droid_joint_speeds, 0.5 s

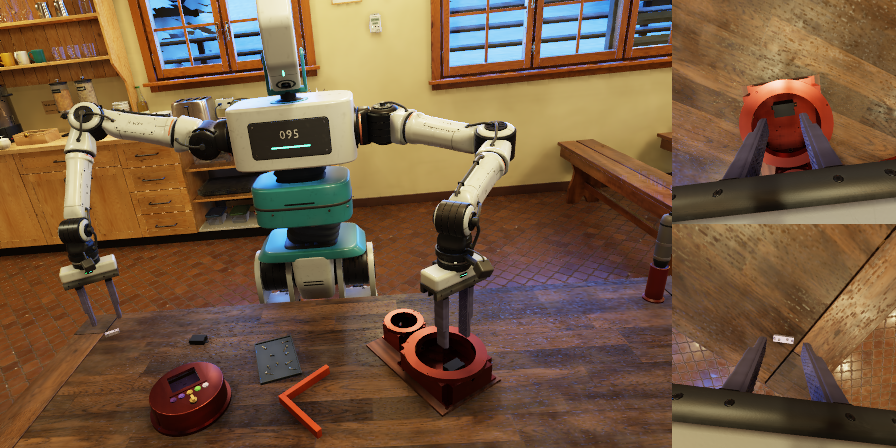R joints -6 108 -45 105 -79 37 -27, 257 -555 60, 0 -1 -100, 48 -88 1, 52. L joints 83 53 -96 86 87 -78 -115, 508 334 126, 0 0 -100, 53 -85 0, 47. Torso joints 409. Base. Camera 1257 175 718, -91 -7 -40, -3 99 -10

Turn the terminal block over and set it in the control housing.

[-0.10, -0.22, 0.08, -0.12, -0.21, 0.00, 0.09, 0.60, 0.00, 0.00, 0.00, 0.00, 0.00, 0.00, 0.00, 0.64, 0.000, 0.000, 0.000, 0.000]
